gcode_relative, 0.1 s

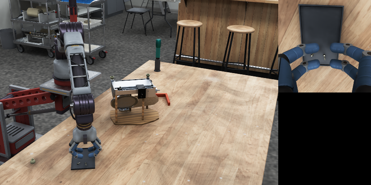R 734 -518 36, -9 12 -99, 82 57 0, 18, tips 18 -17 131, 18 18 130, -18 18 130, -18 -18 130. Base. Camera 1390 -1491 825, -36 84 -40, 91 41 2

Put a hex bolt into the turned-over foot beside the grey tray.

G91 G1 X-0.9 Y-0.5 Z-4.7 A0.0 B0.0 C1.0 S10.9
M100 (ring) 0.0 1.9 0.0
